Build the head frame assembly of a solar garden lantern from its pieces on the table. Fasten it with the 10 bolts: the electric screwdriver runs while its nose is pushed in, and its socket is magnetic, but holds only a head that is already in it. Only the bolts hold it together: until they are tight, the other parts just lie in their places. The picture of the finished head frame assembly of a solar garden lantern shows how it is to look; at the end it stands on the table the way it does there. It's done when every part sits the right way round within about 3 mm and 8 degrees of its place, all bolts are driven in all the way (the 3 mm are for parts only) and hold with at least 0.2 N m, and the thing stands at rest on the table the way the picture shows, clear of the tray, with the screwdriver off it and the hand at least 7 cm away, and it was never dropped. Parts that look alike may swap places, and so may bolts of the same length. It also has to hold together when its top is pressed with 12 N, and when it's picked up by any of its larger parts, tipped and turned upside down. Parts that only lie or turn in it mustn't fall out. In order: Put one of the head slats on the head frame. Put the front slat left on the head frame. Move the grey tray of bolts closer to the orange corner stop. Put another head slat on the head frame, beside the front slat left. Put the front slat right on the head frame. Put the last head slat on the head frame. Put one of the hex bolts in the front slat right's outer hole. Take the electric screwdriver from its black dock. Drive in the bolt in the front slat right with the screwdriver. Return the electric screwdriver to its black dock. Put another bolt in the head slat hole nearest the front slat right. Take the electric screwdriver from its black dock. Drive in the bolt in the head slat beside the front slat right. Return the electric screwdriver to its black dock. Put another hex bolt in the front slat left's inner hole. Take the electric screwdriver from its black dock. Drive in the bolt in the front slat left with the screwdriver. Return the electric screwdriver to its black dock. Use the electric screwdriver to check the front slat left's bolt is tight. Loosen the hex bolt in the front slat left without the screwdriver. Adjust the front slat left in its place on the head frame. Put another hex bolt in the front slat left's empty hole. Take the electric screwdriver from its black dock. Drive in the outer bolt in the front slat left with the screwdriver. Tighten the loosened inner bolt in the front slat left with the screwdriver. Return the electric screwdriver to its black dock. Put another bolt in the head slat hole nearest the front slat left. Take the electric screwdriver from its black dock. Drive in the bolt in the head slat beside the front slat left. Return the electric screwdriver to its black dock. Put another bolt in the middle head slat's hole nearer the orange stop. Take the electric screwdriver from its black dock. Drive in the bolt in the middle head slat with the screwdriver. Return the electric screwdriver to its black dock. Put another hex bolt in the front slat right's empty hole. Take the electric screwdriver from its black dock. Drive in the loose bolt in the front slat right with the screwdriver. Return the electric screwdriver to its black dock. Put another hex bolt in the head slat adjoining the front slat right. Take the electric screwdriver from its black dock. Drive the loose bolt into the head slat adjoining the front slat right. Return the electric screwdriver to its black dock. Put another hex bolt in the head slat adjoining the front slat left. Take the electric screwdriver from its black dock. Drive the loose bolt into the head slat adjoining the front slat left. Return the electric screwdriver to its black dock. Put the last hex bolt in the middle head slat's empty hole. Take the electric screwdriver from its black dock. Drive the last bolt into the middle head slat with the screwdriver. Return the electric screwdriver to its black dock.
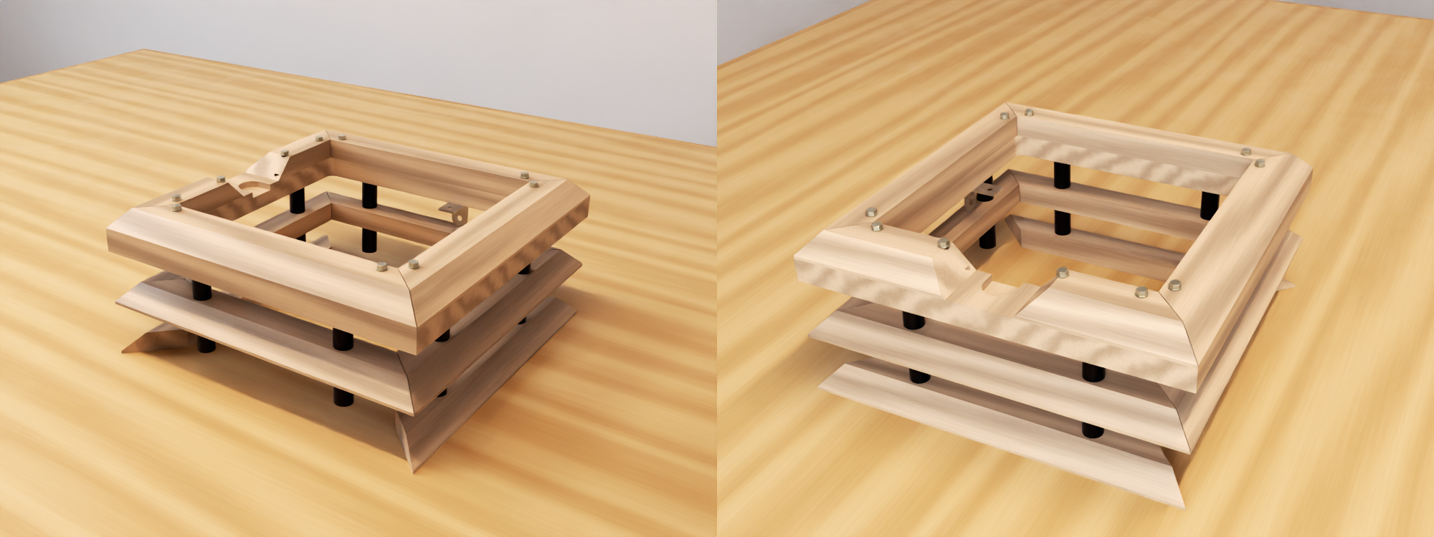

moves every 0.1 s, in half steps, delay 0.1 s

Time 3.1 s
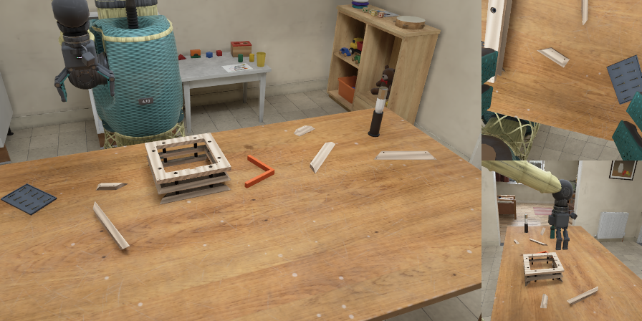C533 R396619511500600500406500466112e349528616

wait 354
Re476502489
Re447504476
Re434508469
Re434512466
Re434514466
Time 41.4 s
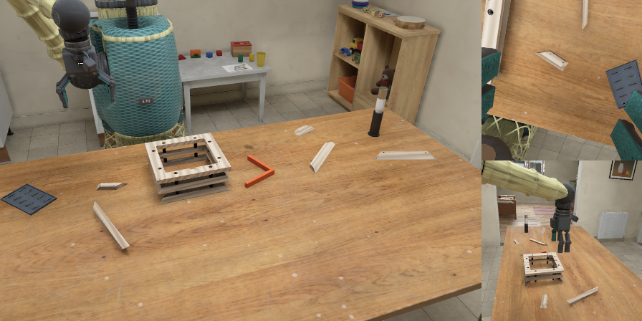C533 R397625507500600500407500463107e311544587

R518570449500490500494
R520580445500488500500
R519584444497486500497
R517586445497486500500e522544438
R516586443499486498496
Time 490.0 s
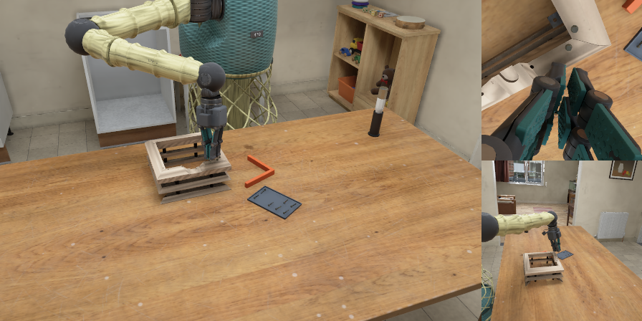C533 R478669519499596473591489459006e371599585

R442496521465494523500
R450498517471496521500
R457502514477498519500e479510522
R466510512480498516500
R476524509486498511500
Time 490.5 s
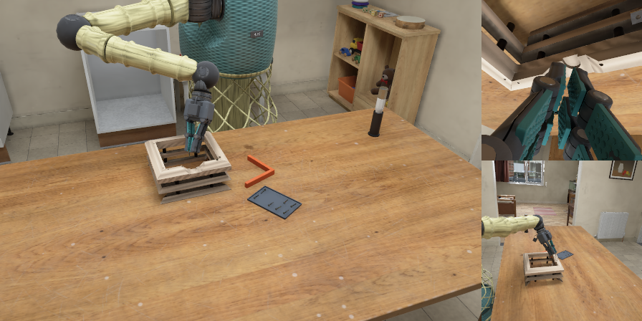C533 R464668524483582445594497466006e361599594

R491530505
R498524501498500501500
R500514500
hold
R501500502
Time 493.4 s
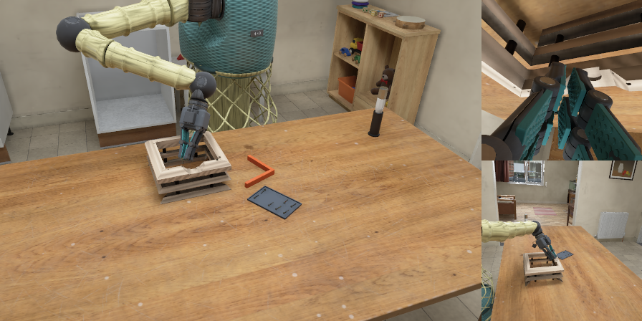C533 R459674523479577440594499466006e361601595

R498500491
R499502493
R500504497
R500504500
R500504500
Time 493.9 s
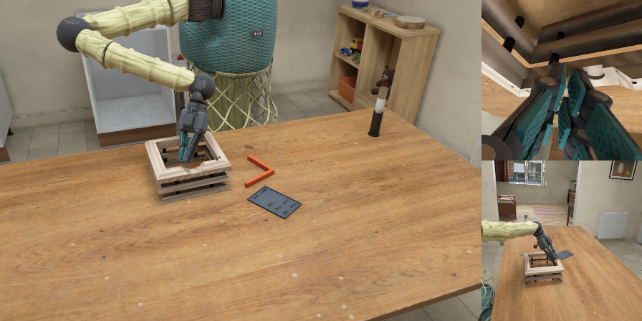C533 R459675521479577440594499466006e361601595

R500504500
R501504502
R501506502
R501506502500500500500
R500500500500500500500
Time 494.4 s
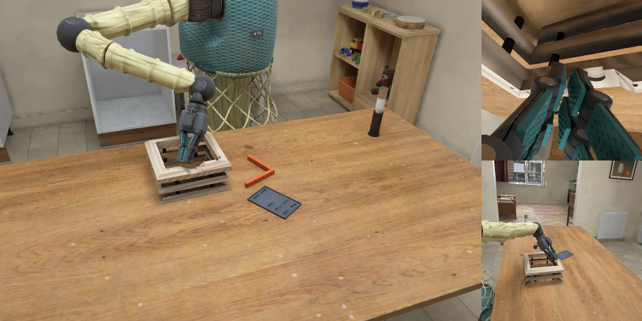C533 R459676521479577439594499466006e361601594

R501500502
hold
R501500502
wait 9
R501498502
R501496502
R501494502
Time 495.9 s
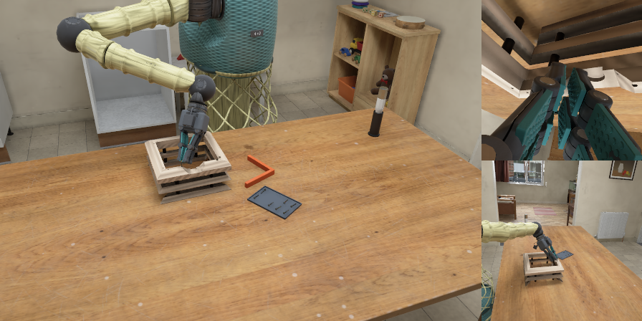C533 R459675521479577439594499466006e361601594

R501494502
hold
R501500502
R501502502
R501504502
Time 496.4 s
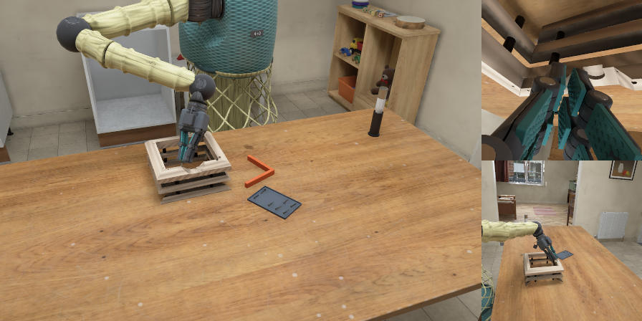C533 R459675521479577439594499466006e361601595

R501506502
hold
R500502500
hold
R501502502
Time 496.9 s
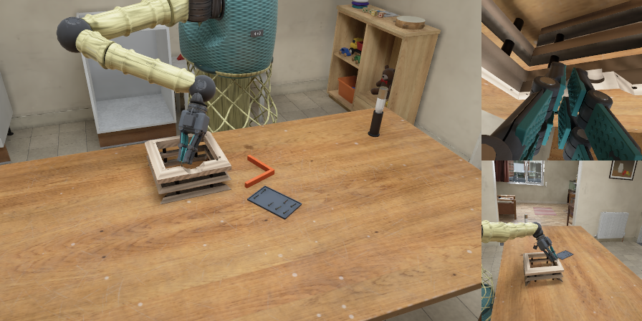C533 R459676521479577439594499466006e361601594

R501502502
R501502502
hold
hold
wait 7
R501500502500500500514
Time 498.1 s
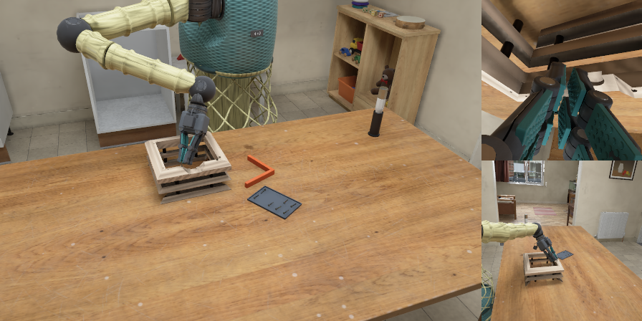C533 R459677521479577439594499466006e361601594

R501500502500500500505
hold
hold
hold
hold
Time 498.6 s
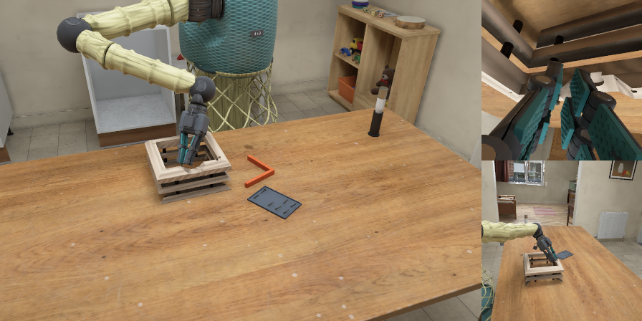C533 R459677521479577439594499466011e361601594

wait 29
R500494500
R500488500
R505478503502502499500
R515466509505502496500
R528464516508504494505
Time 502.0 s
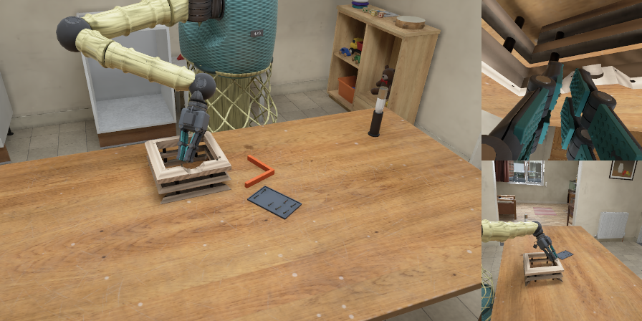C533 R459673521479578440594499466011e361600594

R541476526511506491500
R555486533515510490500
R568488540520512486500e538506464
R578486545521514485500
R581488550523516484500
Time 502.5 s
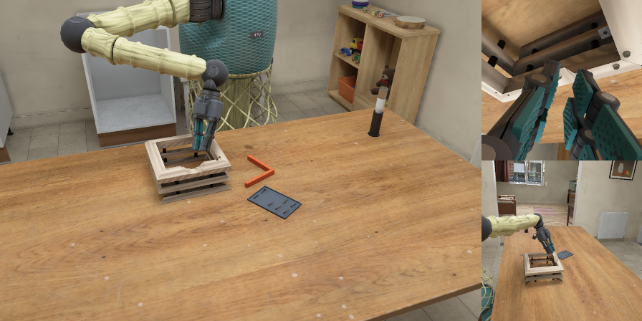C533 R473668530484586453591494458016e367599589

R585486547523516484504e554502459
R589488546526516484500
R587488548526516484500e560508459
R587488548526516487500
R586484546526518487504e561508464
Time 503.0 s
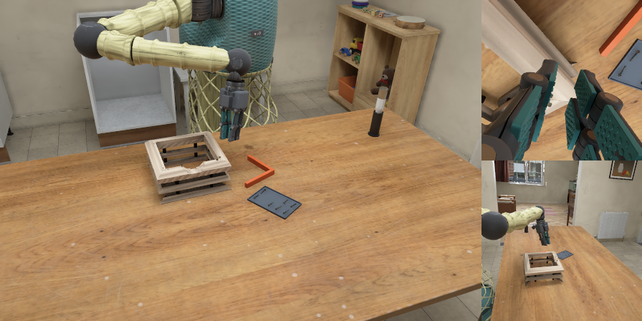C533 R496665542491596475582493444020e381601578

R587482548526518487500
R588486552524518488500e565508466
R588488552521518491500
R589484549515520493505e572512468
R589480549509522495500
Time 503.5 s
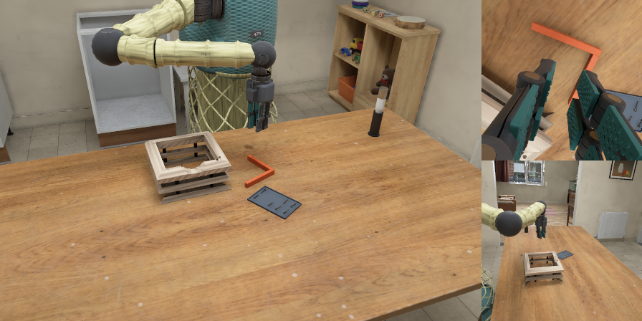C533 R519661555498600496571498430029e398603568

R590482551507524497500e581506470
R591484549503524497500
R592484547502524499504e591504473
R590482548500524500500
R590482548500524500500e595504480
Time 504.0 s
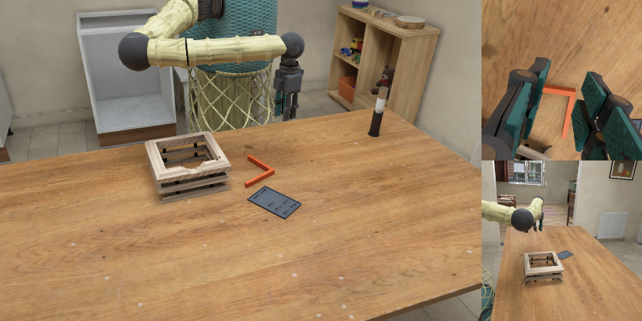C533 R543657568500600500554501416033e421604560

R587480548500524500500
R587484550500524500505e595502487
R587486550499524498500
R588488552499524498500e599502495
R590484551500522500500
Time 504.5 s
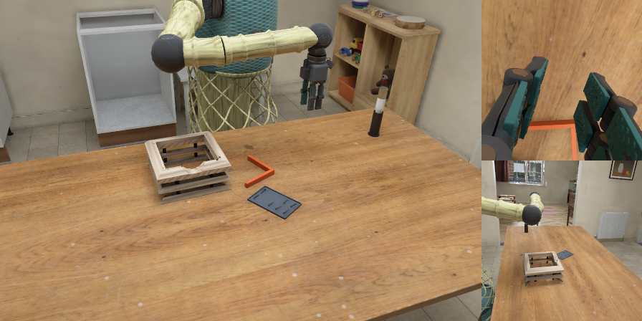C533 R567652581499600500533500406038e447603556

R591486549502522499505e601500503
R592484547500522497500e598498510
R589488549499520498500e598500513
R590486551499520498500e601492516
R592490554500520500504e602496521
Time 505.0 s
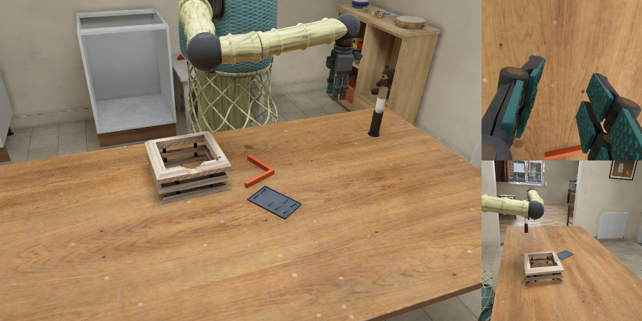C533 R591648594499600500513500401043e475602557

R593482551500518500500e601492526
R591482552499518498500e596490530
R591488552499518498500e595492534
R589488549499518498505
R585488547500518497500e585490539
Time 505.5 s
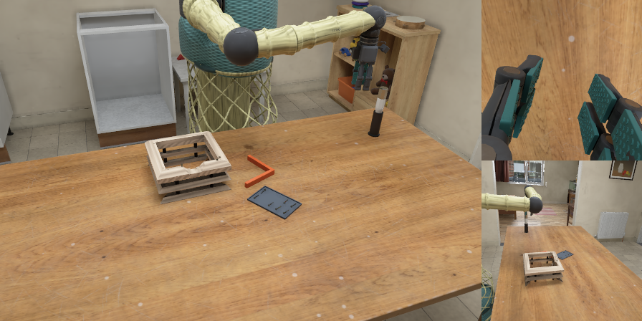C533 R616644608499600500496500400052e502600565

R579486547500516497500e578496540
R571486543499514498500
R563488537499514498503e562492535
R552490530500512500500
R542502523500508500500
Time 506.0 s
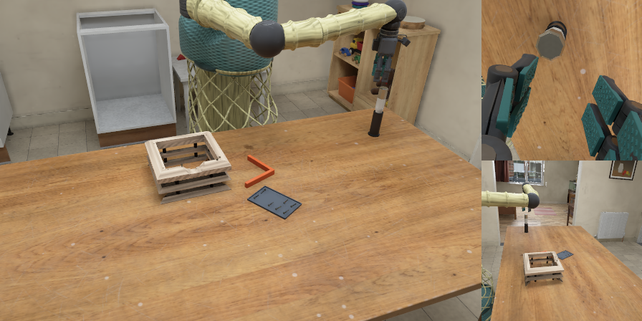C533 R635641619499600500481500402056e523596575

R534514516499506498500e529508520
R526532513500506497500
R512548506
R503562500e498534501
R498574501
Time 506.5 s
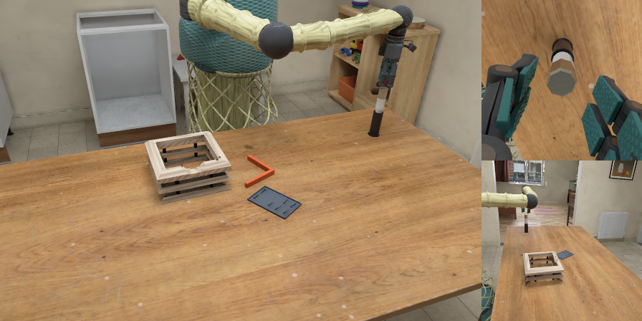C533 R642649623500600500477500403056e530599580

R501574502500500500503e497542503
R501566502
R498558501499498498491e497534503
R499544498
R498534501500500500489
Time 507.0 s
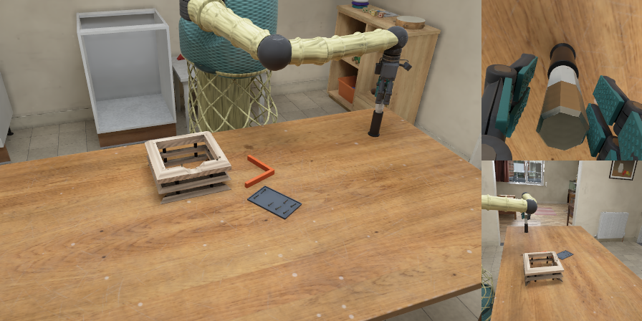C533 R642666623500600500477500403049e530609581

R500522500
R501512502
R500504500
hold
hold
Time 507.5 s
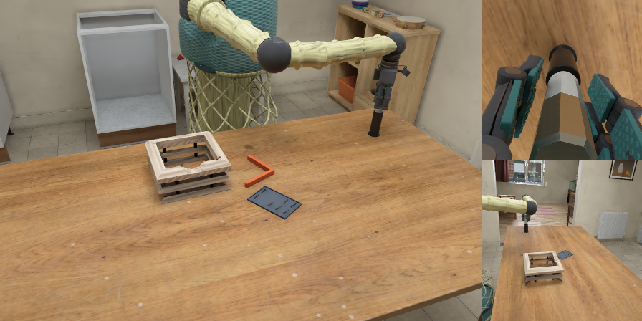C533 R642671623500600500477500403046e529611581

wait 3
R500500500500500500460
R500500500500500500460
R500500500500500500460
R500500503500500500469
hold
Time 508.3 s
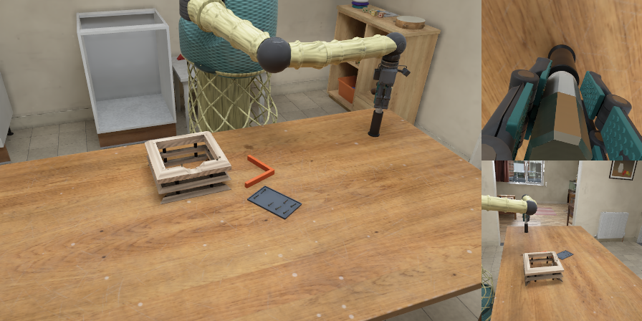C533 R642671622500600500477500403031e529611581

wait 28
R500498503
R500490503e500504500
R500478503
R501458502
R500438500e503470497
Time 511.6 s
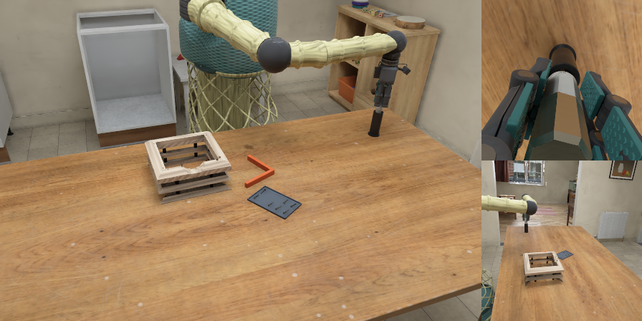C533 R642667623500600500477500403031e530610581

R498420501
R500412503e503456497
R501410502
R497418500e502460499
R488424492500502500500
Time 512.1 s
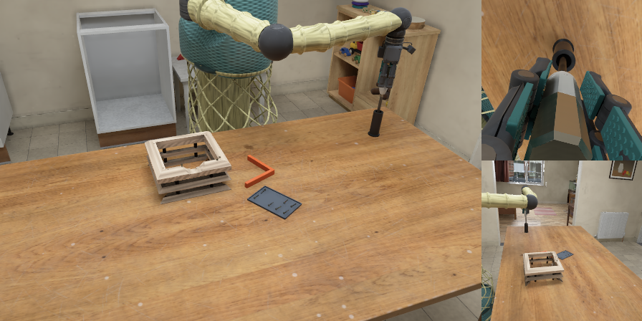C533 R642647623500600500477500403031e530600580

R476440486
R458462477500504500500e464486475
R441480468500508500500e445486464
R426492457501510502500e425466455
R419494450501510502500
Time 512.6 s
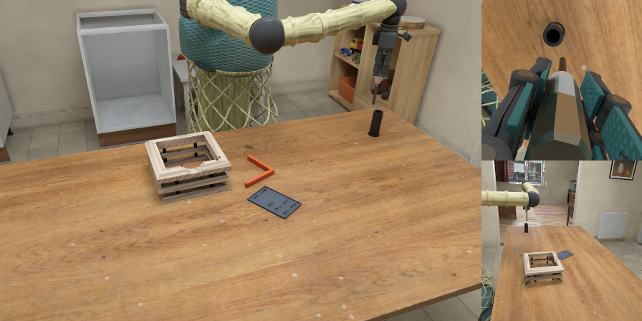C533 R632635617501600500472500404031e522594575

R412502448501510502500e408492453
R409502448500510500500
R408498446500510500500e403506460
R407494449501510502500
R406498450501510502500e401508470
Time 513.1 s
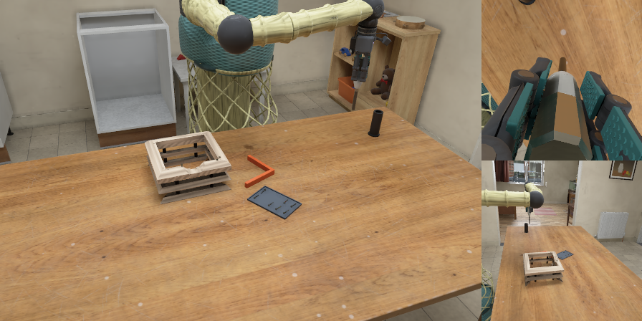C533 R608636603501600500464500407031e498589563

R408494446501510502500
R409496448501510502500e400504478
R410492446500510500500e401504482
R410494449500510500500
R409496448501512502500e398502492
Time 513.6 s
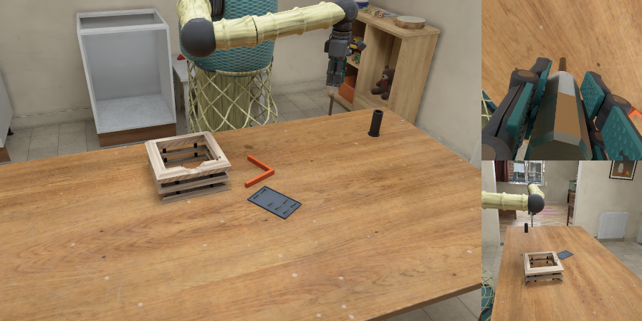C533 R581635588502600500454501411031e465590556

R409498445501512502500
R410498446501510502500e400508501
R412492448500510500500
R411496451500510500500e402504510
R412492445500510500500
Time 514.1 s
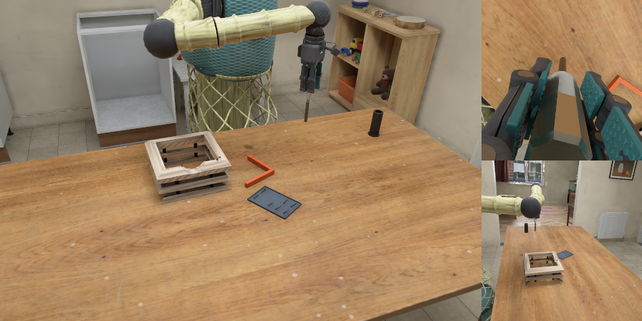C533 R559635575502600501446502416031e443592556

R410498446501510502500e405504516
R410496446500510503500
R410500446498512501500e408502523
R413498447500512500500
R412496445500510500500e416502530
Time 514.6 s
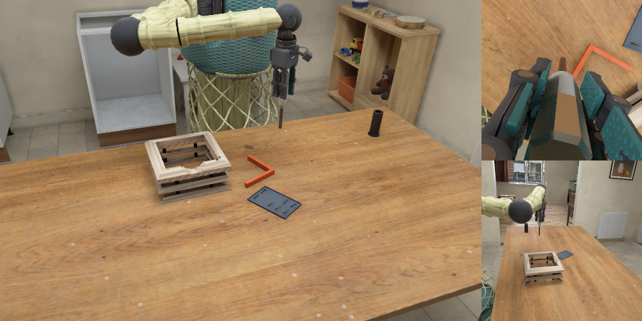C533 R534635561502600501438502421031e417592561

R413496447500510500500
R413494447500510500500
R413492447500510500500e428498532
R413500450501510502500
R410500449500512500500
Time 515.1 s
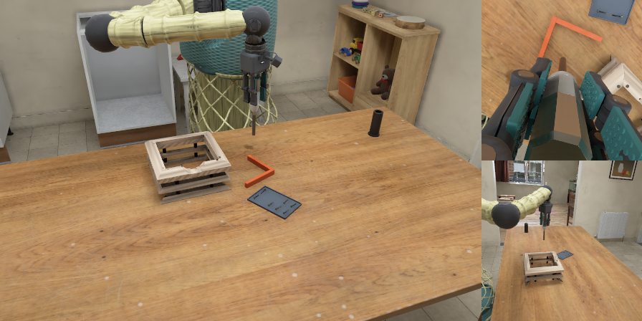C533 R511634546503600501431503427031e395592569

R407500449498510501500e432504540
R407494449498510501500
R409496451501510502500
R411494451500510500500e448500537
R411494451500512500500
